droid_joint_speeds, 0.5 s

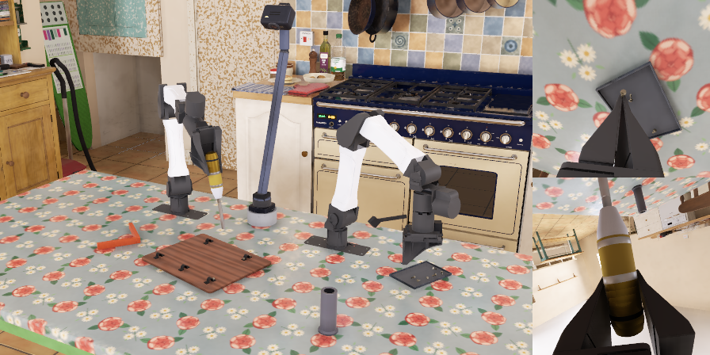R joints 49 -11 105 17 85 3, 330 36 1041, 55 76 -35, -79 61 8, 36. L joints -70 8 109 60 88 42, 193 555 824, 6 5 -100, -93 -37 -7, 1. Camera 1764 1012 1600, -83 -47 -32, -49 87 -1

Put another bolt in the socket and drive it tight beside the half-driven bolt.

[0.00, 0.00, 0.00, 0.00, 0.00, 0.00, 0.65, 0.59, 0.08, -0.01, -0.01, -0.41, 0.30, 1.00]
